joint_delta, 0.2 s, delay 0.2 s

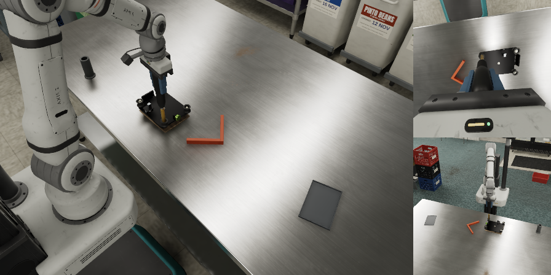R joints -14 8 124 1 47 19, 443 101 219, 1 2 -100, 10 100 2, 34. Torso joints 460. Base. Camera -43 -594 923, 47 46 -75, 70 -72 -1

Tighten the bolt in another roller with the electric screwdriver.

R493506496498502507466
